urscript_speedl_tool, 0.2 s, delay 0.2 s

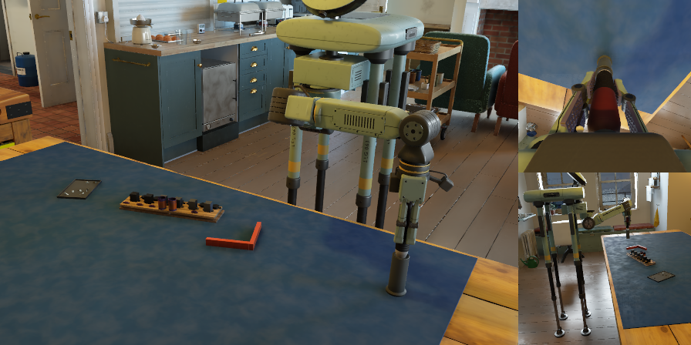R 344 547 1027, 0 100 -1, 20 1 98, 30. Base. Camera 707, 1 37 93, 100 -2 0

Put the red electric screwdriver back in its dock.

speedl(in_tool([0.000, 0.000, 0.000, -0.02, 0.00, 0.00]), a=5)
rq_move(159)
set_base([0.000, 0.000, 0.00])
